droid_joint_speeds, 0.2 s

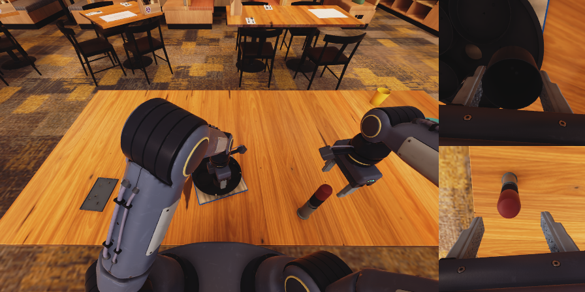R joints -16 -12 -20 116 -28 74 -96, 300 -328 270, 3 -3 -100, 99 15 2, 70. L joints -56 51 -34 103 14 42 -53, 410 -3 90, 1 -1 -100, -95 -31 0, 61. Torso joints 479. Base. Head 0 50. Camera 48 -1 728, 64 0 -77, 0 -100 0

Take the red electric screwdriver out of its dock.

[0.01, -0.02, 0.00, 0.07, -0.03, -0.05, -0.01, 0.36, 0.00, 0.00, 0.00, 0.00, 0.00, 0.00, 0.00, 0.53, 0.000, 0.000, 0.000, 0.00, 0.00, 0.00]
